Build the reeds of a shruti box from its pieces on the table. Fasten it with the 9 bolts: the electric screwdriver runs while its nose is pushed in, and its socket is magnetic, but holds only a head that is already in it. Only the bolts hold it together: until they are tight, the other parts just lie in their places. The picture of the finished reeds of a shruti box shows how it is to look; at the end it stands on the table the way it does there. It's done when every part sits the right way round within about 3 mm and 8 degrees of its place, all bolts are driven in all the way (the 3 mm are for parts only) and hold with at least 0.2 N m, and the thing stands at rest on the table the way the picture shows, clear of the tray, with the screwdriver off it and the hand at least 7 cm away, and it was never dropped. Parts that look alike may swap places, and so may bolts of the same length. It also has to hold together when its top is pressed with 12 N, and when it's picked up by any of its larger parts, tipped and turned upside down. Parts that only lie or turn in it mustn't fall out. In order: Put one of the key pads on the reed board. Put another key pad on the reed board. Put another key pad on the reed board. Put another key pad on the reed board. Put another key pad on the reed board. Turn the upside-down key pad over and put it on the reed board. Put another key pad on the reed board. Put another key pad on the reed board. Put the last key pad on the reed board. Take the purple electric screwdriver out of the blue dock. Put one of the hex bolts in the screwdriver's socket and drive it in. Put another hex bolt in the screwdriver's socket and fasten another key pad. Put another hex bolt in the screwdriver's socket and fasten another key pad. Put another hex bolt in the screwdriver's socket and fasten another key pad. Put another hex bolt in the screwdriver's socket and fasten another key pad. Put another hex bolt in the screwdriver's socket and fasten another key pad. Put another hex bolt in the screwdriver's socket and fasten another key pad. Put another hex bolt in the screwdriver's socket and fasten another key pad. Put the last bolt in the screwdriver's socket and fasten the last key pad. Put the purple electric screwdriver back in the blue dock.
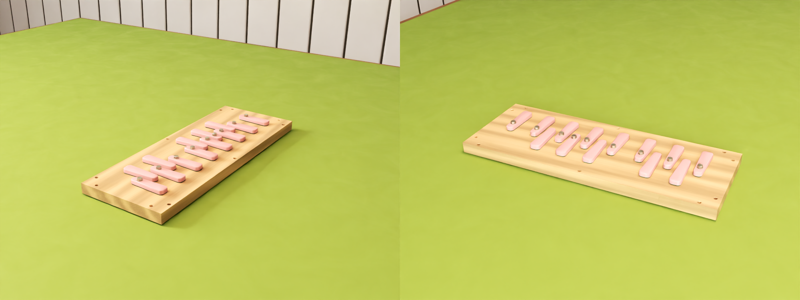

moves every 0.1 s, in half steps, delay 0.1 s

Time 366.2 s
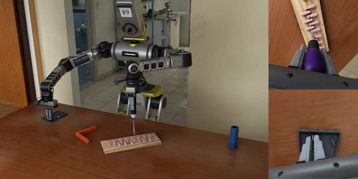C519 R359702705500600500405500532006e377632773 L494652624501600500520500598034e562595650

R504494507500538500500
R504498507500548500500
R505500509500550500500
R504502507500546500500
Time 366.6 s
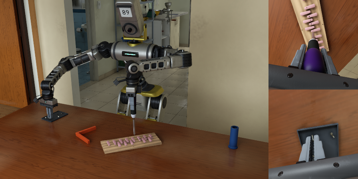C519 R360701706500600500417500555006e377631775 L494652624501600500520500598034e562595650

R503508505500532500500
R502512501500518500500
R501512502
R501510502
